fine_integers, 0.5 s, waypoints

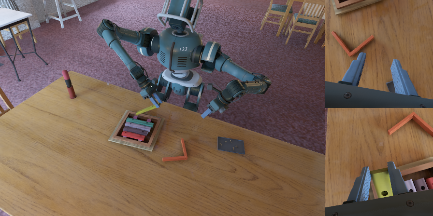R 402 44 943, 0 63 -78, 100 7 5, 31. L 419 320 1001, 0 -44 -90, -93 32 -16, 46. Base. Camera 1203 427 1718, -67 -30 -67, -43 90 3
40162,4431,94337,-17541,-19204,-6738,3106,41890,31978,100100,16072,-23365,5406,4575,0,0,0

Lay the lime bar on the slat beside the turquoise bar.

40329,3347,85868,-20144,-23675,-437,0,44747,40362,102589,15733,-27072,205,4575,2,27,0
